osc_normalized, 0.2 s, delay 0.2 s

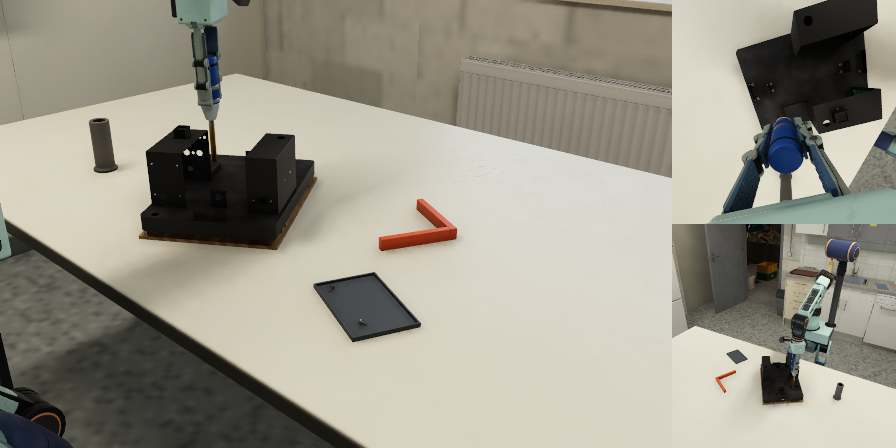R 562 84 191, 0 0 -100, -84 -55 0, 36. Base. Camera -203 -953 514, 66 62 -42, 69 -73 0

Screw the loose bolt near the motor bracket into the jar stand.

[0.001, 0.000, -0.008, 0.000, 0.000, 0.000, 0.98, 0.000, 0.000, 0.000]
